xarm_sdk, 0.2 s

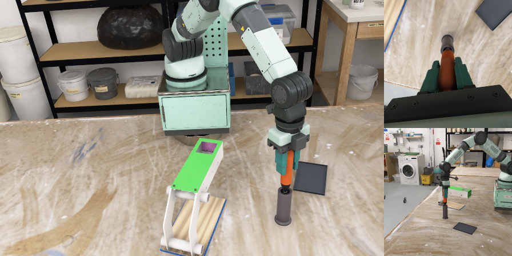R 479 259 957, 2 1 -100, -52 85 0, 29. Camera 1247 88 1579, -84 -8 -54, -4 100 -8
arm.set_servo_cartesian([478.5, 258.8, 957.4, 179.7, 1.2, -148.4])
arm.set_gripper_position(264)

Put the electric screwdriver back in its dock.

arm.set_servo_cartesian([479.3, 258.3, 950.4, 179.8, 1.3, -148.4])
arm.set_gripper_position(2)
